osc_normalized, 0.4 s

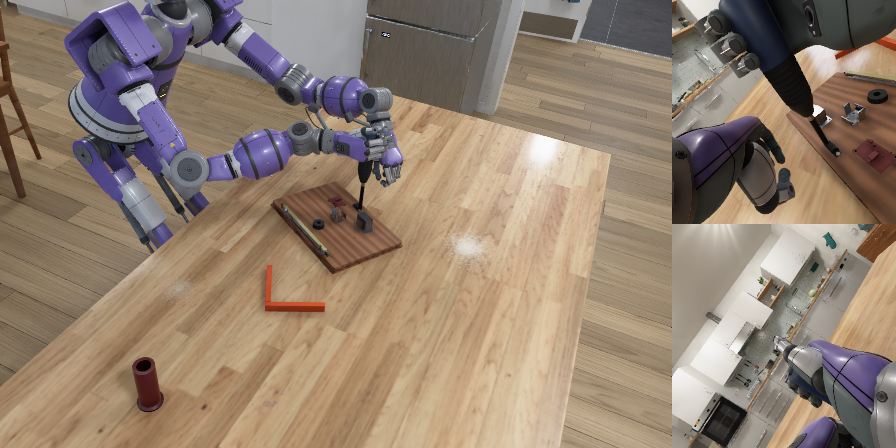R 691 53 997, 65 75 8, 75 -66 2, 0, tips 65 95 80, 21 44 81, 5 41 79, -11 38 77. L 683 82 832, 0 0 -100, -76 64 0, 2, tips 18 -35 107, 18 -59 108, 6 -43 74, -10 -40 66. Base. Camera 1054 -1205 1717, -28 74 -62, 91 41 8

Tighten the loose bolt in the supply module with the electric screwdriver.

[0.010, -0.012, -0.002, 0.000, 0.000, 0.000, 1.00, 0.000, 0.000, 0.000, 0.000, 0.000, 0.000, 0.000, 0.000, 0.000, 0.000, 0.000, 0.000, 0.000, 0.000, 0.000, 0.000, 0.000, 0.000, 0.96, 0.000, 0.000, 0.000, 0.000, 0.000, 0.000, 0.000, 0.000, 0.000, 0.000, 0.000, 0.000, 0.000, 0.000, 0.000]
